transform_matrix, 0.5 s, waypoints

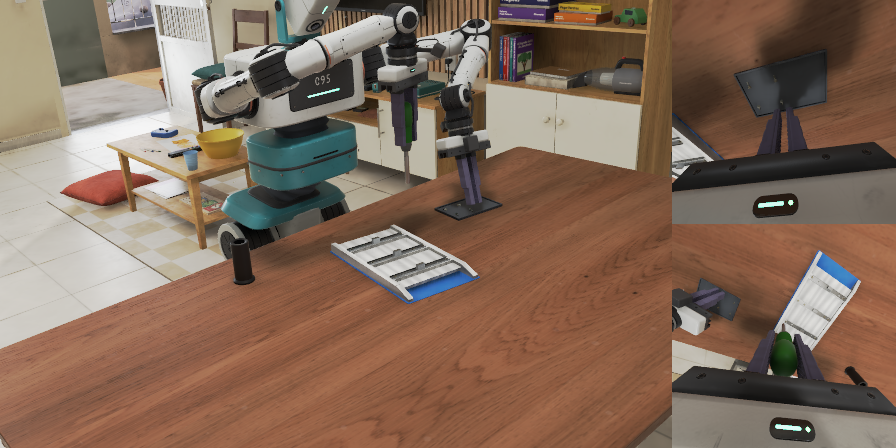R 420 10 257, 1 0 -100, 21 -98 0, 35. L 416 245 38, 30 -8 -95, 24 97 0, 10. Base. Camera 1553 -1097 722, -73 57 -39, 64 77 -7
right matrix: 0.978 0.209 0.007 0.420 0.209 -0.978 0.002 0.010 0.008 0.000 -1.000 0.257; gripper: 0.035
left matrix: -0.923 0.236 0.303 0.416 0.223 0.972 -0.078 0.245 -0.313 -0.004 -0.950 0.038; gripper: 0.010
base: 0.000 0.000 0.000

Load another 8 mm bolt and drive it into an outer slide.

right matrix: 0.978 0.210 0.007 0.420 0.210 -0.978 0.002 0.010 0.008 0.000 -1.000 0.257; gripper: 0.000
left matrix: -0.916 0.266 0.300 0.418 0.252 0.964 -0.086 0.242 -0.312 -0.003 -0.950 0.024
